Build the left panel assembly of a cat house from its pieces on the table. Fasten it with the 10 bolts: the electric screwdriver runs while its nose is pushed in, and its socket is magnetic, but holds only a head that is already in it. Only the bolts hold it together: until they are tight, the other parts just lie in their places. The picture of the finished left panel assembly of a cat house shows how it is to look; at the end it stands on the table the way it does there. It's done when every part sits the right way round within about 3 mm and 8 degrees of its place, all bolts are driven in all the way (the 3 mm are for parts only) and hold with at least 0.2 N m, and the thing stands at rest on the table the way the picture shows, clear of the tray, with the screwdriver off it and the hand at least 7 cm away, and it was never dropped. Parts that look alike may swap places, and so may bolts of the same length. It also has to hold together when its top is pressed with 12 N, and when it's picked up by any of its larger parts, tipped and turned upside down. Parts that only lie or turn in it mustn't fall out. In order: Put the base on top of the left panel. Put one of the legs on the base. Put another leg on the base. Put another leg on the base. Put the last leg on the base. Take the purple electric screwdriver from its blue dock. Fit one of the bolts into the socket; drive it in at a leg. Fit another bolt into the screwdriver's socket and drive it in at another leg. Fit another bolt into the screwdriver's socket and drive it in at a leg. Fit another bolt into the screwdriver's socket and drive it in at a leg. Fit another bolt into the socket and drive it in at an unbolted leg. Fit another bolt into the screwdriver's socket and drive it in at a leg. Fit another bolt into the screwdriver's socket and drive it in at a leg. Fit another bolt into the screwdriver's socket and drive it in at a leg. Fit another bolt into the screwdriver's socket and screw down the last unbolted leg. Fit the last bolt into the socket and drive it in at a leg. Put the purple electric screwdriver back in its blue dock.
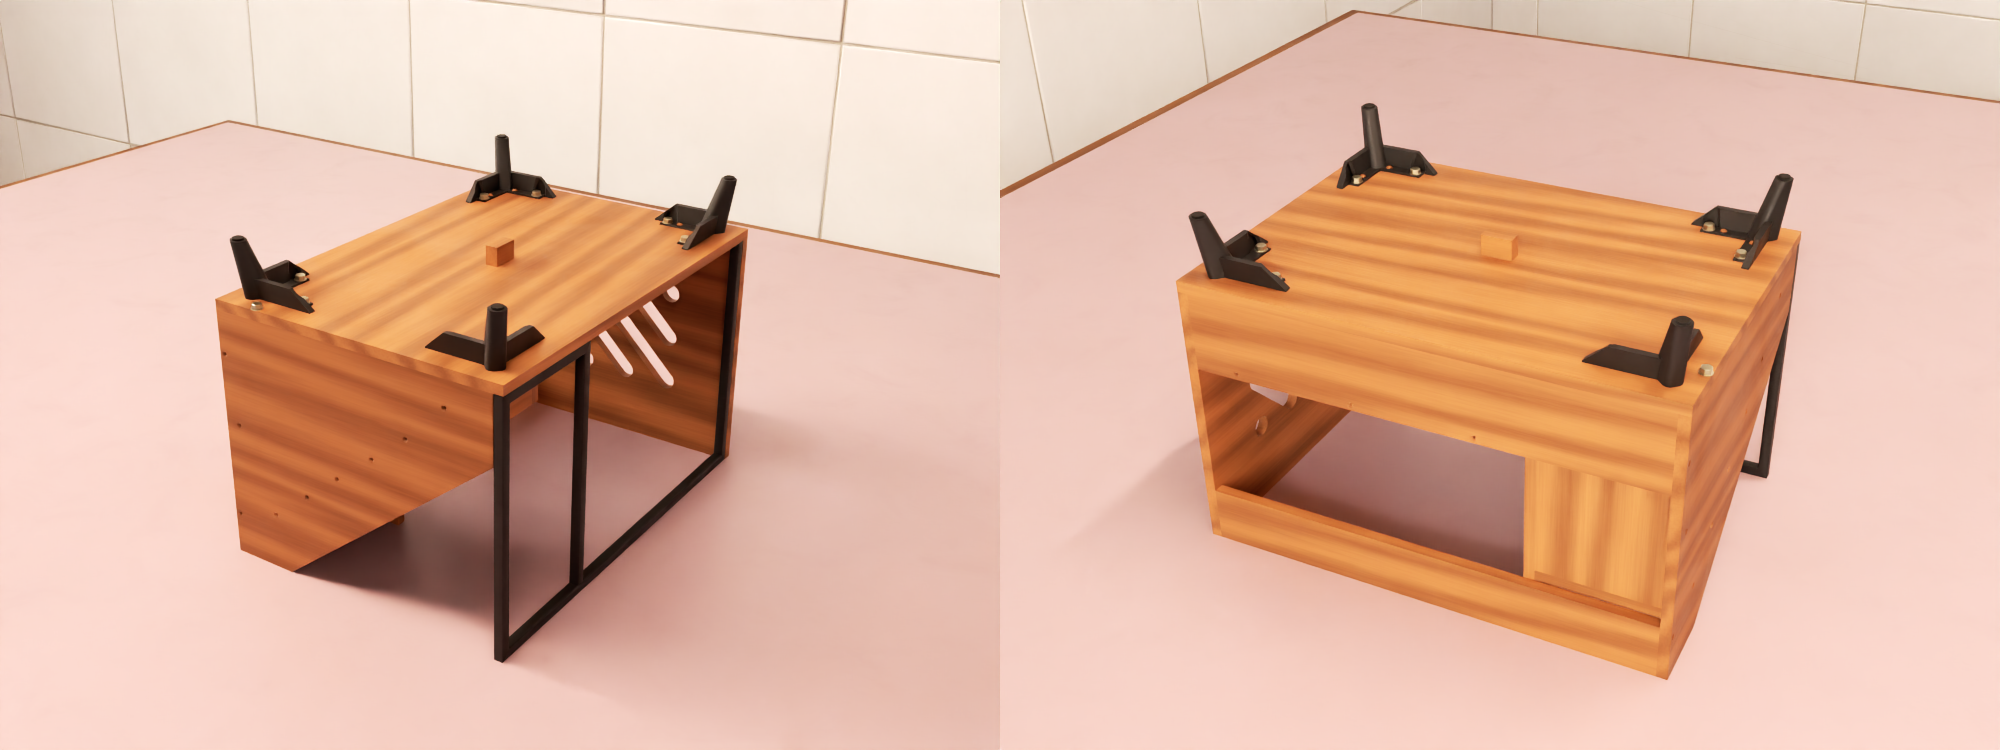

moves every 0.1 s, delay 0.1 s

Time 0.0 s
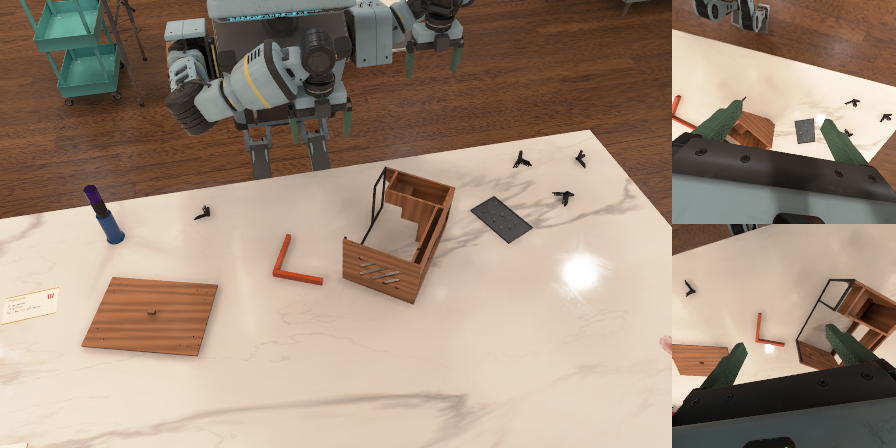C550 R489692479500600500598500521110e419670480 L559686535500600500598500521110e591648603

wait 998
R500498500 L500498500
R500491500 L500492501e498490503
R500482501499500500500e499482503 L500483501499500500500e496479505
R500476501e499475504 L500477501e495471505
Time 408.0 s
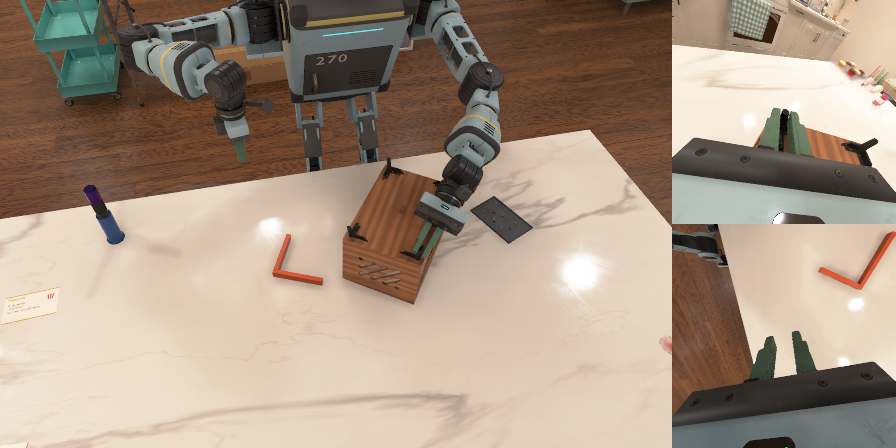C550 R437714489500600500535499406023e376666536 L543724418450536421413479545012e593695534

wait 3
L500502500501500500515
L500502500501500500514
hold
hold
L501499501
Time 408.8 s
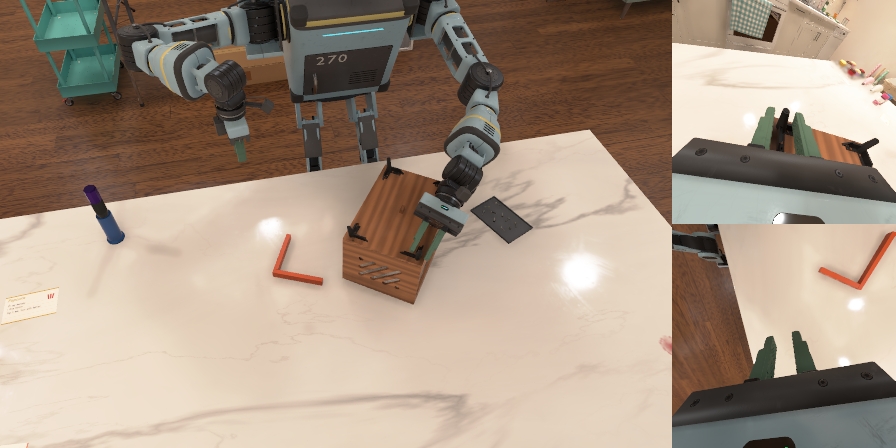C550 R437714489500600500535499406023e376666536 L543724418450537422413479545026e593695534

L502499503
L504498505
L506495509
L509493512
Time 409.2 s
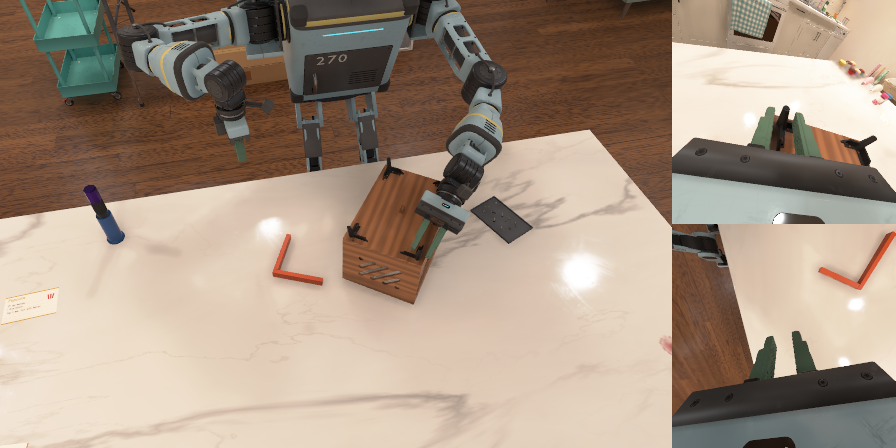C550 R437714489501600500535499406023e376666536 L545723420450537422413479545026e597693535

L509493515499501500500e523483507
L508494514e520476506
L506494511500500500500
L504498507
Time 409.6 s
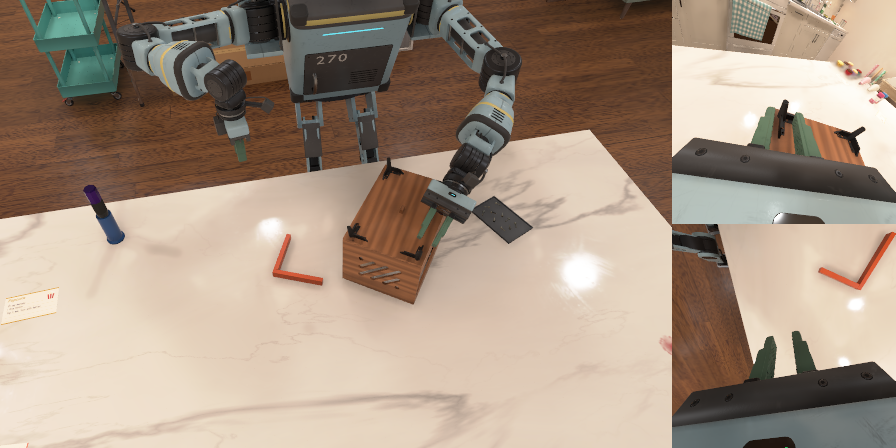C550 R437714489501600500535499406023e376666536 L548721425450536422414479546026e604687538

L502498503
hold
hold
hold
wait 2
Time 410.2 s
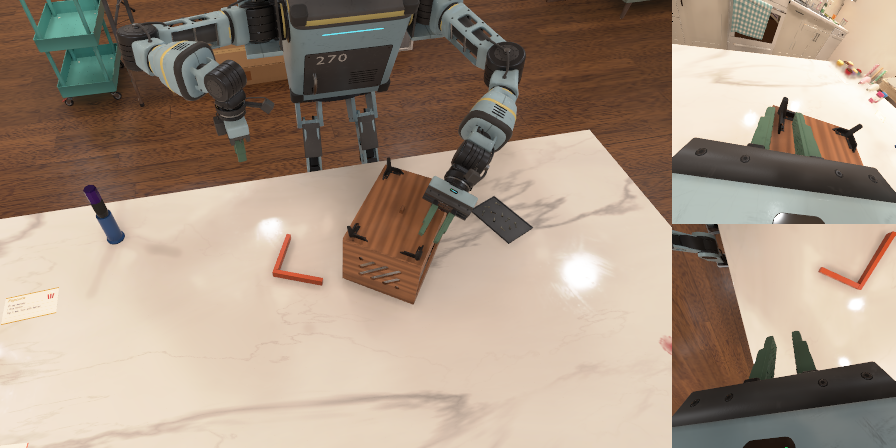C550 R437714489500600500535499406023e376666536 L549720426450537422414479546026e606683539

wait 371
R498500499500501500500 L500498500
R493500498500503500500 L501493501500500499500
R484500497500506500527 L504489506500502496500
R475501495500509500500 L508487513500504491500
R466501493500513500500 L514489521500506486500e514459509
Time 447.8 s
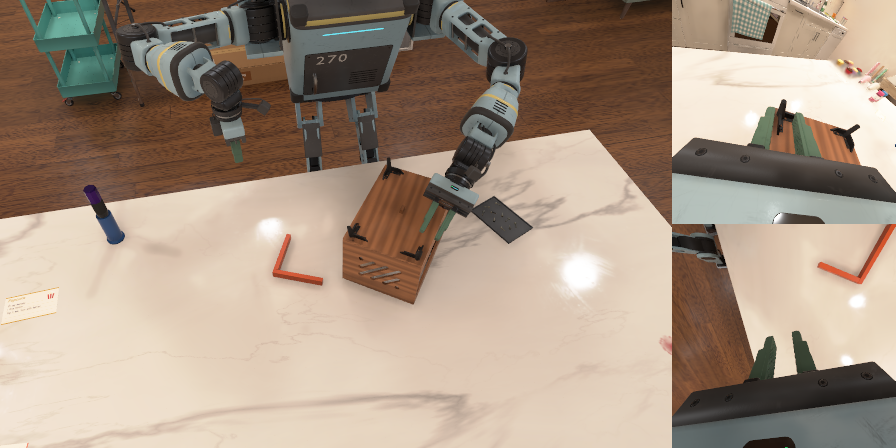C550 R433714487501600500529499404037e374667539 L550717428450539423414483547026e609676540

R456499491500516500500 L519490530500509480500
R450499491500517500500 L523495537501511476500e517453519
R451499491500517501500 L524496540501514474500
R453501491500517501500 L525500542501516473500
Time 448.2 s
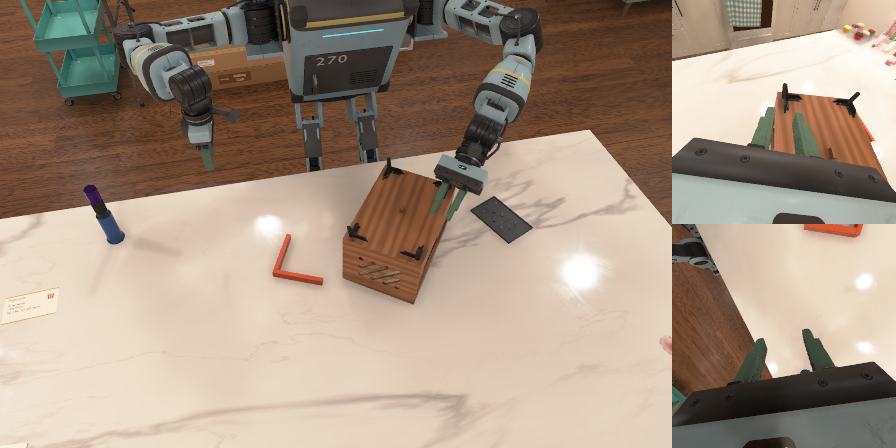C550 R416714484501600500509500400050e370670545 L557714439453551428418505557026e614661545

R453501490500518501500 L528504544502517473500
R454499490500518500500 L528499544502518474500
R454500491500517500500 L528499544503519475500
R454501491500517501500 L527499543503520477500
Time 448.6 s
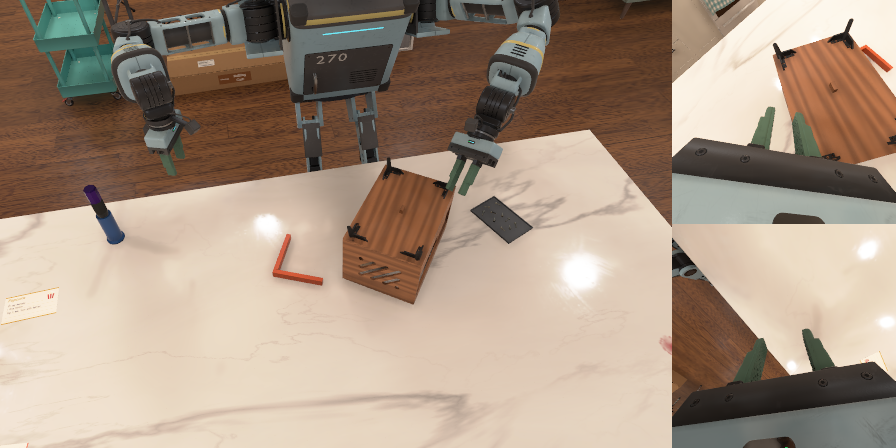C550 R393714479501600500480500402050e367671551 L570713460462571441445534577026e626650559

R453500490500518501500 L527500543504521478500e521502526
R452500490499518501500 L527501544505522478500
R450502490499517500500 L527503544506524479500e518506524
R449502490500517500500 L526501543506525481500e518510523
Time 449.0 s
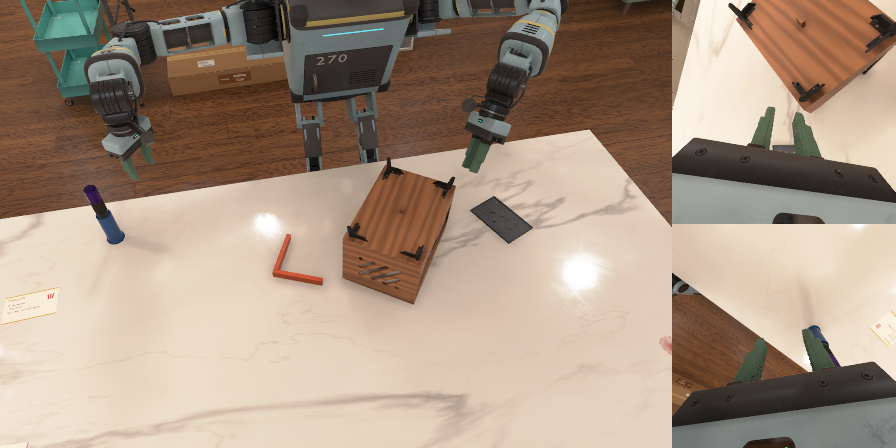C550 R376714476500600500458500409050e367672551 L580714477470584454479541589026e632650568

R452502490500517501500 L527503543507525482500
R457501490500516501500 L528503543508525482500
R462500492500515501500 L528503544509526484500e512507521
R468499493499512501500 L528502545509526485500
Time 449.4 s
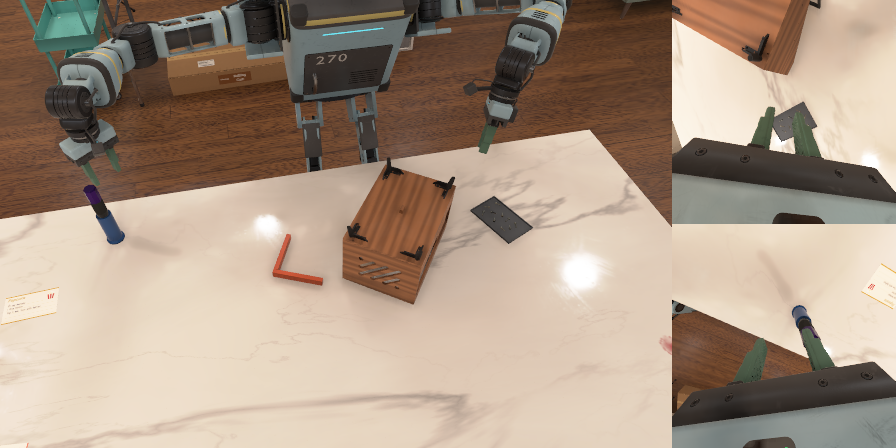C550 R353715471501600500434501425050e370671544 L593714498483595474528530591026e640654580

R477499494499508501500 L528501544510526486500
R487500496500504501500 L526499541510525488500
R494500497 L523499537510523490500
L518500530509519492500e506511512
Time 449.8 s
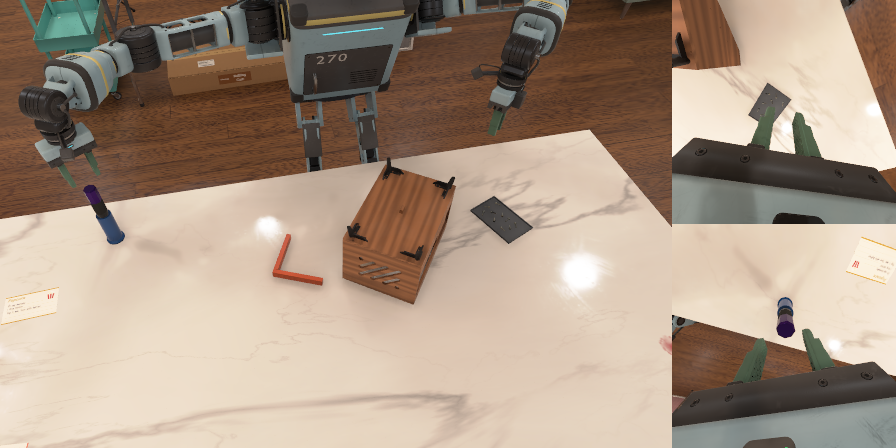C550 R344715469500600500426500432050e373670540 L603714514493599490560513579026e643655588

Re499496501 L513501521507513495500
L508501513504507497500e503508505
L504499505
hold
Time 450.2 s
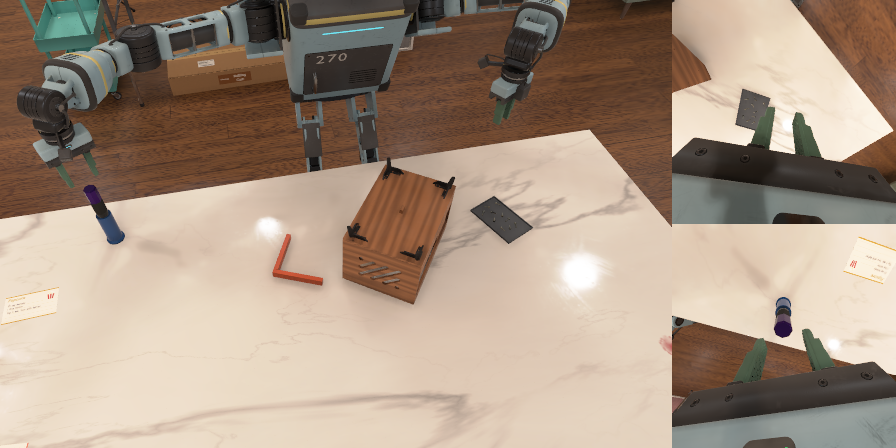C550 R344715469500600500426500432050e374670540 L609715524500600500576500565026e646660592

L500498499500501500500
R500501500
hold
hold
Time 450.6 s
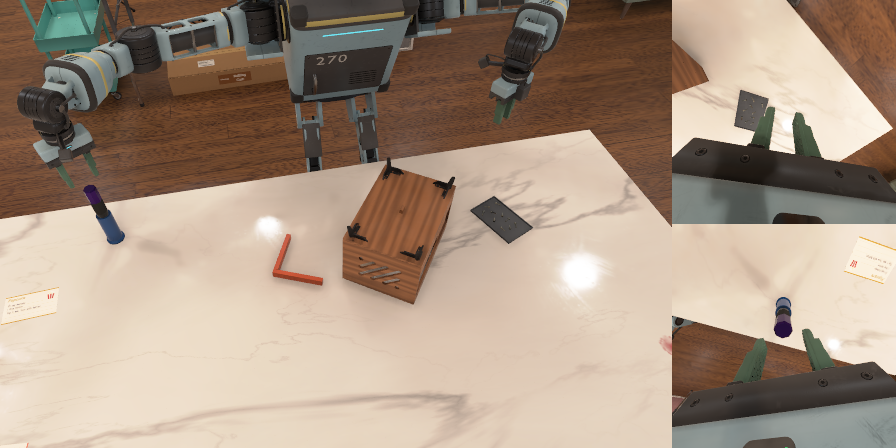C550 R344715469500600500426500432050e373670540 L609715524500600500576500565026e646660592

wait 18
R500503500
R501509501500499500500
R501517501500498500500
R501526500500497500500e497505504
